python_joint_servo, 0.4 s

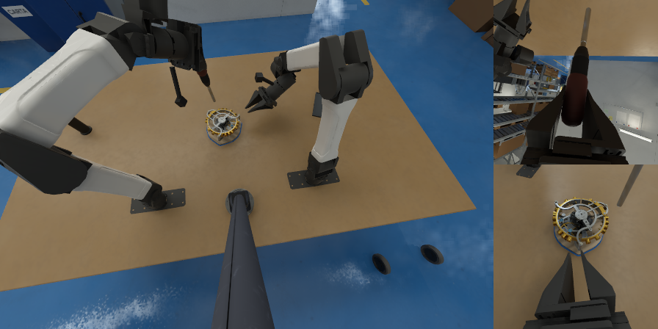R joints 10 23 105 56 40 70, 358 -89 94, -17 75 -64, 90 38 21, 18. L joints 35 -7 94 36 92 4, 398 63 267, 70 -46 -55, 52 85 -4, 34. Camera -103 -9 621, 38 -6 -92, -15 -99 0
right.servo_j([0.172, 0.404, 1.829, 0.969, 0.697, 1.216])
right.gripper.move(0.018)
left.servo_j([0.619, -0.114, 1.641, 0.624, 1.607, 0.067])
left.gripper.move(0.034)

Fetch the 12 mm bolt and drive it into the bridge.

right.servo_j([0.009, 0.404, 1.782, 1.011, 0.890, 1.012])
left.servo_j([0.804, -0.207, 1.807, 0.472, 1.674, 0.308])
left.gripper.move(0.024)
